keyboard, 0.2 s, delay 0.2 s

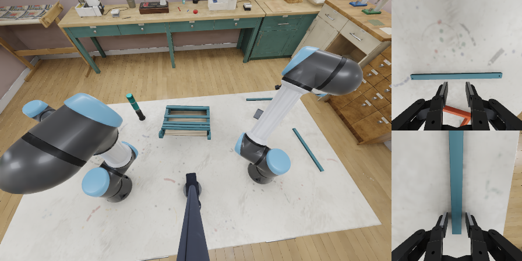R 683 817 783, 0 100 0, -3 0 100, 34. L -661 723 360, 0 100 0, -85 0 -53, 34. Camera 847, 0 87 50, 100 0 0

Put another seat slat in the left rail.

R> x34
